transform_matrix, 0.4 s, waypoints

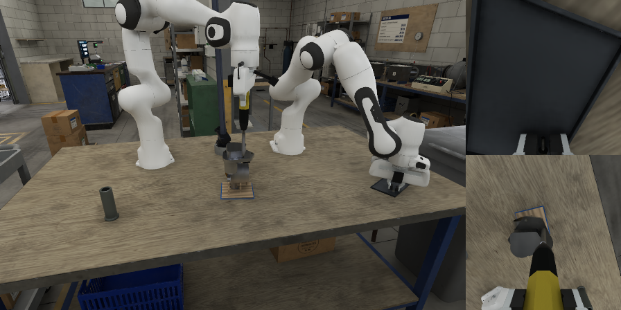R 466 -11 1140, 0 0 -100, 90 -43 0, 30. L 556 591 778, 0 -1 -100, 70 71 -1, 11. Camera 1310 -239 1325, -89 20 -40, 22 98 -1
right matrix: 0.427 0.904 0.000 0.466 0.904 -0.427 0.001 -0.011 0.001 -0.001 -1.000 1.140; gripper: 0.030
left matrix: -0.715 0.699 -0.002 0.556 0.699 0.715 -0.005 0.591 -0.002 -0.005 -1.000 0.778; gripper: 0.011

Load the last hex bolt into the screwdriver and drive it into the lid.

right matrix: 0.431 0.902 0.001 0.465 0.902 -0.431 0.008 -0.010 0.008 -0.002 -1.000 1.136; gripper: 0.000
left matrix: -0.715 0.699 -0.002 0.555 0.699 0.715 -0.005 0.591 -0.002 -0.005 -1.000 0.776
